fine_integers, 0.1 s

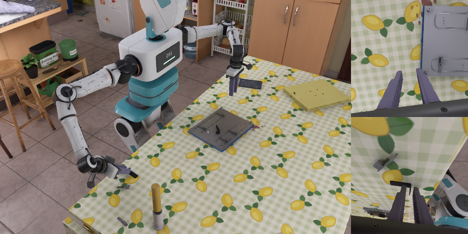R 231 -478 28, 8 71 -70, -99 10 0, 17. L 400 263 118, 0 0 -100, 0 -100 0, 34. Base. Camera 1045 -1211 1153, -46 65 -61, 82 57 -2
23102,-47767,2823,-16521,18324,6832,1678,40029,26312,11819,31407,50,10,3376,0,0,0

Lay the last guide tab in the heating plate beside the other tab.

23189,-47236,2223,-16519,18324,6832,1678,40029,26316,11816,31406,48,5,3375,-15,2,-3
